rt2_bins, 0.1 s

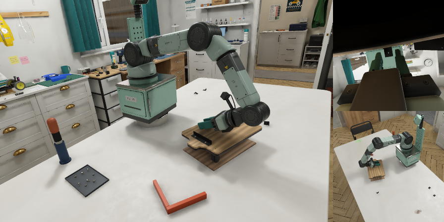R 375 -87 109, -90 9 -44, -10 -100 1, 32. Camera 717 -763 517, -57 71 -41, 80 59 -8

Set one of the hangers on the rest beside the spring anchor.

0 128 128 129 128 120 128 167
